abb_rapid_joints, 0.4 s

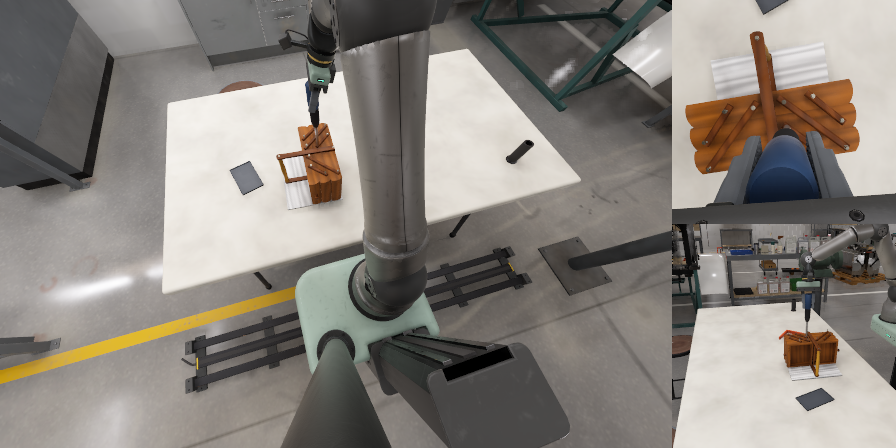R joints -7 27 -12 92 23 63 83, 585 38 334, 4 26 -96, 99 -14 0, 34. Torso joints 572. Base. Camera -11 134 800, 39 -11 -91, -28 -96 0
MoveAbsJ [-6.5,26.7,-11.8,91.9,23.2,62.6,83.2], vmax, fine, tool0;
g_MoveTo 34.3;
Set_torso [571.9];
Set_base [0.0,0.0,0.0];

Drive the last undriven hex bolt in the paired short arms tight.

MoveAbsJ [-6.7,26.7,-11.8,92.0,23.0,62.3,83.3], vmax, fine, tool0;
g_MoveTo 24.3;
